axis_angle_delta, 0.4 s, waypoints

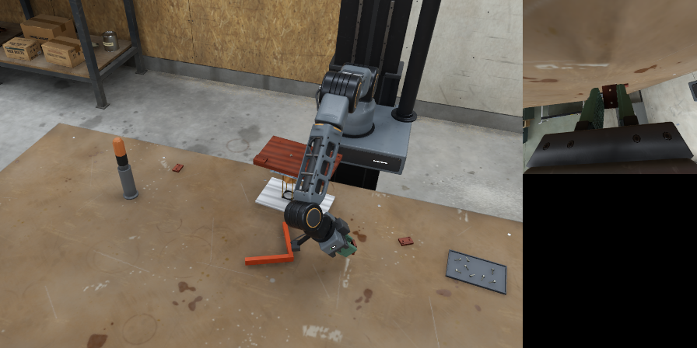R 569 84 59, -33 59 -74, -88 -47 3, 23. Base. Camera 1387 123 979, -72 -24 -65, -32 95 0

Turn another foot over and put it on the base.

position: -1.1 -2.2 6.9; rotation: -0.95 -0.15 -0.26 25.5; gripper: 0.0
base: 0.0 0.0 0.0
